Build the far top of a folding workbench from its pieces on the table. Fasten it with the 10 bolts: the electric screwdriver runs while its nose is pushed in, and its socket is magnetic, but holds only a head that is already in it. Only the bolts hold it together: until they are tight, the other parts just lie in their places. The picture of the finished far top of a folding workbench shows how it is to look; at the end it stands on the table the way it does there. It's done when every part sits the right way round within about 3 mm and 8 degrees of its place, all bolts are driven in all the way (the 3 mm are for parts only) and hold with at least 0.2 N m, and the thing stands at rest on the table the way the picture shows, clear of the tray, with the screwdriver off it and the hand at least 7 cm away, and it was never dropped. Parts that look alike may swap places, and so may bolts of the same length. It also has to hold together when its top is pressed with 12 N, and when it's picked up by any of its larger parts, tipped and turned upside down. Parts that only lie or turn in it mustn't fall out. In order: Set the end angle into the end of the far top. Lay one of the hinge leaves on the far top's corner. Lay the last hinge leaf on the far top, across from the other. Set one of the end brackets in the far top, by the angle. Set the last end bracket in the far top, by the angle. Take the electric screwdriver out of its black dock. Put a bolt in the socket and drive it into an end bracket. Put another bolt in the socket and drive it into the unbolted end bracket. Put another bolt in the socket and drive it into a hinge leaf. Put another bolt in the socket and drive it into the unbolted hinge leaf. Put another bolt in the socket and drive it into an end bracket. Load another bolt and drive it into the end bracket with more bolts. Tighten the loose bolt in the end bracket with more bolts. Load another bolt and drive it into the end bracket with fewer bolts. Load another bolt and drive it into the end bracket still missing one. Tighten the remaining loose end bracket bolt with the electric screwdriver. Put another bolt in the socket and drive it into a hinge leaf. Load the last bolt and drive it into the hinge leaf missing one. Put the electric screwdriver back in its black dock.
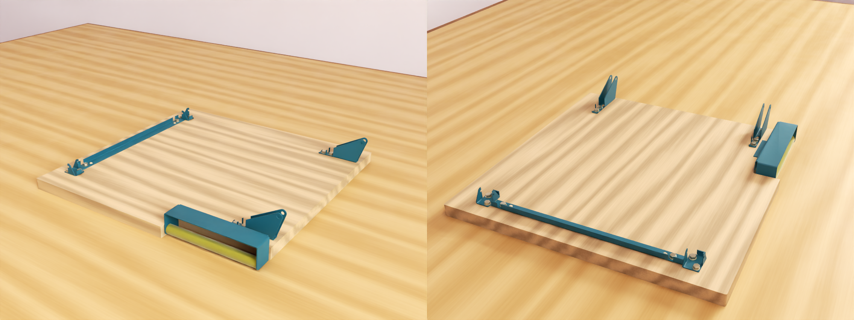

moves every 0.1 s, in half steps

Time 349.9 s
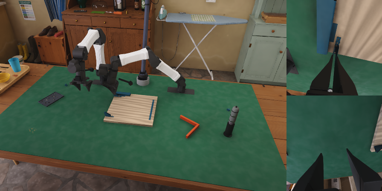C535 R402698547494596471598500481060 L451718565477597508488506401008

L501518514493500497500
L502518508493500497500
L503518505
L505520505499500494500
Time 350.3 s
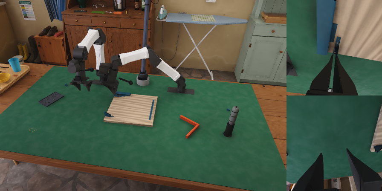C535 R402698547494596471598500481060 L451718565476597504488501401008

hold
L507518505
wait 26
L505510503502500498500
L500500500
L500496500506500499500
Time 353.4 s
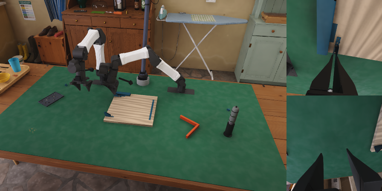C535 R402698547494596471598500481060 L451718564477597503488501401008

L502494498512500497500
L503494495518500498500
L503496493520500498500
L503498495518500498500
